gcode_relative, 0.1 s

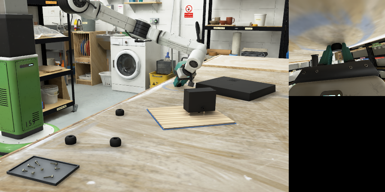R 679 430 19, -56 47 -68, -64 -76 0, 34. Base. Camera 1249 -1096 375, -44 86 -26, 89 46 0

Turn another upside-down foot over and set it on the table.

G91 G1 X-0.9 Y-0.2 Z1.8 A-0.9 B-1.5 C0.0 S28.9
